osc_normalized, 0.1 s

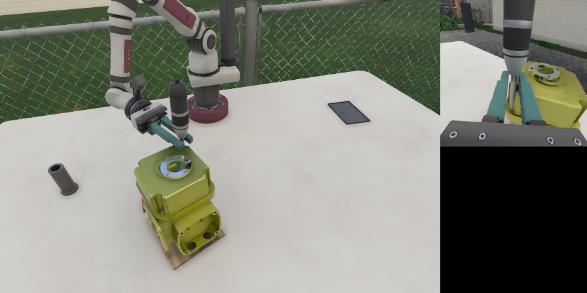R 423 -123 206, 79 59 -15, 60 -80 0, 17. Camera 866 -125 561, -74 15 -65, 22 97 -4

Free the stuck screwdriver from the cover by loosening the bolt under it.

[0.003, -0.003, 0.002, 0.000, 0.002, -0.114, 0.59]
